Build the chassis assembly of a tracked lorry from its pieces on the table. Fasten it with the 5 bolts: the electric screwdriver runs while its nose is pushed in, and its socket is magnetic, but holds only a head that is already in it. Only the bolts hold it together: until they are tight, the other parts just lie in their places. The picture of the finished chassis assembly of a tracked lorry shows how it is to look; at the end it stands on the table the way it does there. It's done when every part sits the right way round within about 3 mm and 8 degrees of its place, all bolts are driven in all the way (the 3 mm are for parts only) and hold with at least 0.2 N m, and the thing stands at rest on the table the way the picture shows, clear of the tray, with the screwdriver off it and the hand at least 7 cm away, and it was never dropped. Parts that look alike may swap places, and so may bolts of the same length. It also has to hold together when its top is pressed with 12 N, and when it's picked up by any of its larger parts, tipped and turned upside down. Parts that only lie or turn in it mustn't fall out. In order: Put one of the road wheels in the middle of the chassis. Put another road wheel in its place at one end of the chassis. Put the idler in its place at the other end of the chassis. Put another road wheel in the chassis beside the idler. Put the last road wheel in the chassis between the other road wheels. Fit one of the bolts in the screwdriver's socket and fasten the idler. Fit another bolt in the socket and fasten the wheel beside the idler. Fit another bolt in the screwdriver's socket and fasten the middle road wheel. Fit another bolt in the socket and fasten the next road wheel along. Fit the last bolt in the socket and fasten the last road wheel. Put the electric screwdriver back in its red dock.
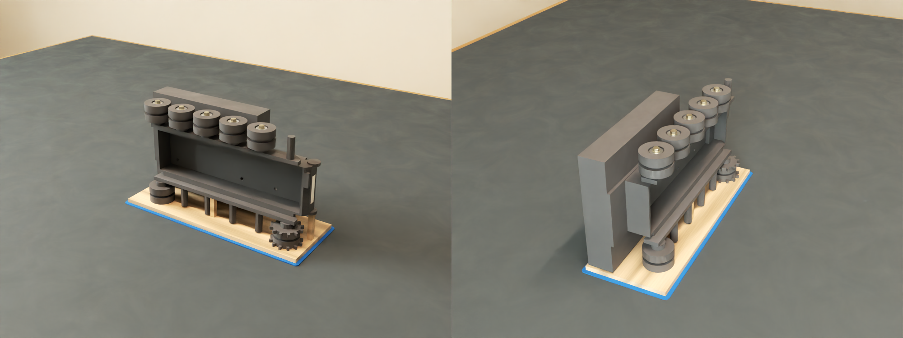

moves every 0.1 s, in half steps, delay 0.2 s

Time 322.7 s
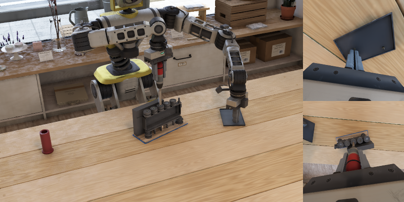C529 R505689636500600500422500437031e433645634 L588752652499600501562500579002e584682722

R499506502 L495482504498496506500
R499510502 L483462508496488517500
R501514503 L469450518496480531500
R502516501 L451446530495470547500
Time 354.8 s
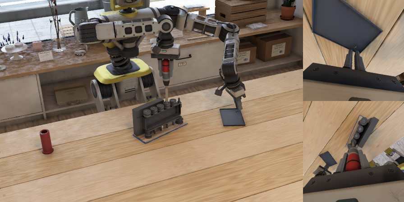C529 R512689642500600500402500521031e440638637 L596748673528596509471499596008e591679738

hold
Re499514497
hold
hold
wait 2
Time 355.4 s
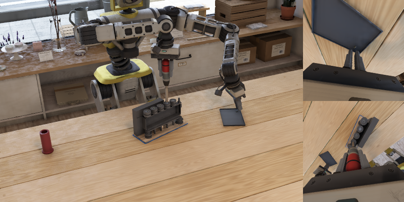C529 R512689642500600500402500521031e440640637 L596748673528596509471499596008e591680738

hold
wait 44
L500502500
L500506500
L500510500
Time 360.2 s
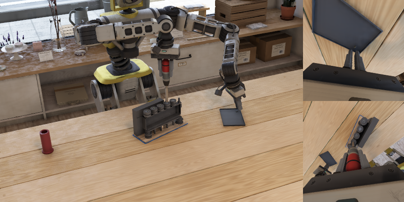C529 R512689642500600500402500521031e440640637 L596748673528596509471499596008e591680738

L502514501
L502514501
L499512502
hold
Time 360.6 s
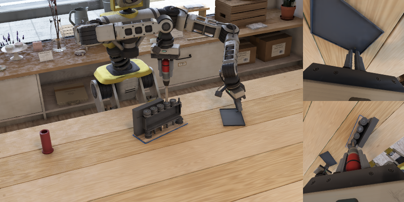C529 R512689642500600500402500521031e440640637 L596750673528596509471499596008e590681738

hold
hold
L500504500500500500497
hold
L499502502
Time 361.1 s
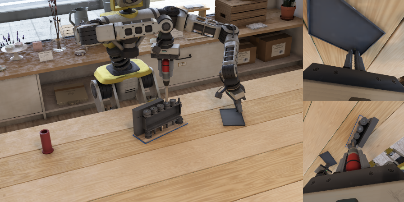C529 R512689642500600500402500521031e440640637 L596751673528596509471500596008e590681738

hold
hold
hold
hold
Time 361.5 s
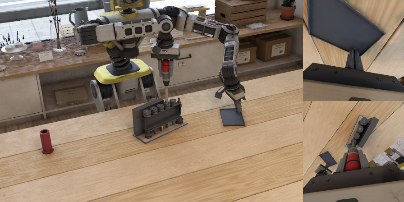C529 R512689642500600500402500521031e440640637 L596751673528596509471500596002e590681738

hold
hold
hold
hold
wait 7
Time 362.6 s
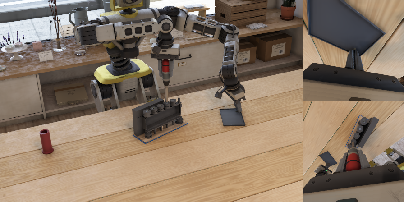C529 R512689642500600500402500521031e440640637 L596751673528596509471500596002e590681738

hold
hold
hold
hold
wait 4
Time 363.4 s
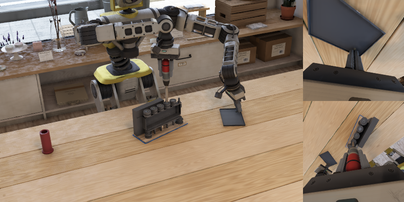C529 R512689642500600500402500521031e440640637 L596751673528596509471500596002e590681738

hold
hold
hold
hold
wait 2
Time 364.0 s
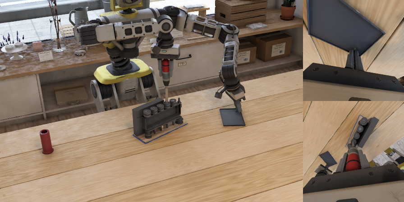C529 R512689642500600500402500521031e440640637 L596751673528596509471500596002e590681738

hold
hold
hold
hold
hold
hold
hold
hold
hold
hold
L500502500
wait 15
L500502500499500502497
R500502500 L500496500
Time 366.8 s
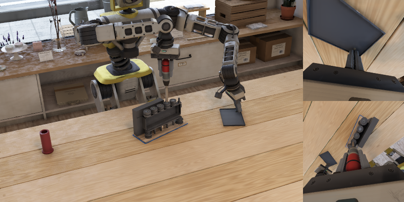C529 R512689642500600500402500521031e440640637 L596751673528596509471500596002e590681738

R500504500 L497488501499500504500
R500508500 L484470502497500515500
R500510500 L469454504493502529500
R500514500 L445446507490502544500
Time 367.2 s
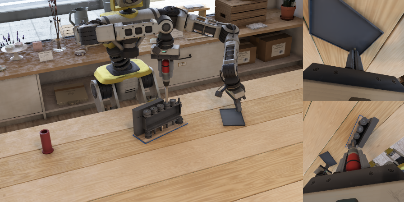C529 R511689642500600500402500522031e440640637 L594748674523597508471499596002e591680739

R500516500 L422446509489504557500
R500514500 L406452513487504563500
L398458514486504565500
R502514501 L393464514483504566500
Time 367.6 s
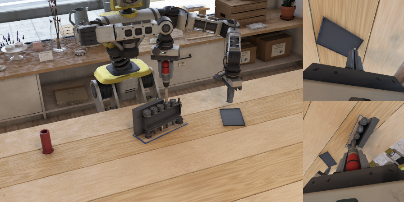C529 R511690642500600499402500522031e440641637 L579737676485599499474497596002e593677748

L393468514483504566500
L392470511483504566500
R500514500 L393470507482502565500
L406474501483500558500
